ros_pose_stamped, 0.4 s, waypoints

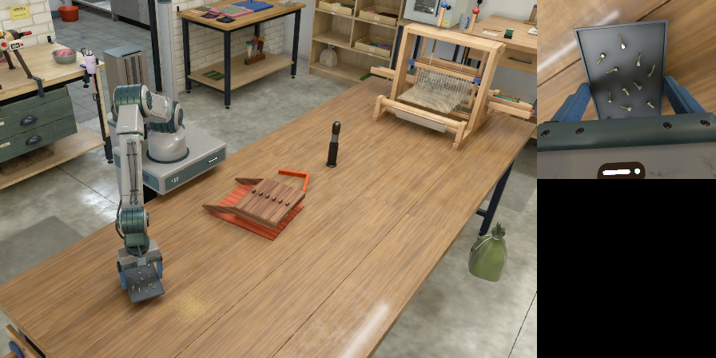R 444 -442 800, 0 0 -100, -41 -91 0, 96. Base. Camera 1355 -1029 1863, -51 66 -55, 77 63 4
pose: {position: {x: 0.4440, y: -0.4417, z: 0.8003}, orientation: {x: -0.977, y: 0.212, z: -0.002, w: 0.000}}
gripper: {position: 0.0958}
base: {forward: 0.0000, left: 0.0000, turn_left: 0.000}

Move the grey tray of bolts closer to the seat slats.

pose: {position: {x: 0.3880, y: -0.4011, z: 0.8022}, orientation: {x: -1.000, y: -0.016, z: 0.000, w: 0.001}}
gripper: {position: 0.0856}
